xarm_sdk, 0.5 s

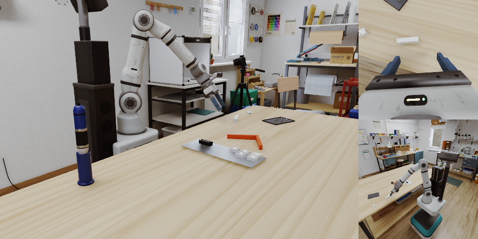R 387 -346 842, 21 -52 -83, -93 -36 -1, 98. Base. Camera -865 -1097 1147, 74 62 -25, 64 -77 0
arm.set_servo_cartesian([386.7, -345.6, 842.3, -179.7, -34.1, -68.9])
arm.set_gripper_position(755)
base.move(0.0, 0.0, 0.0)

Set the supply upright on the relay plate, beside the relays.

arm.set_servo_cartesian([399.3, -416.4, 815.2, -180.0, -44.6, -68.9])
base.move(-0.3, 0.0, 0.0)
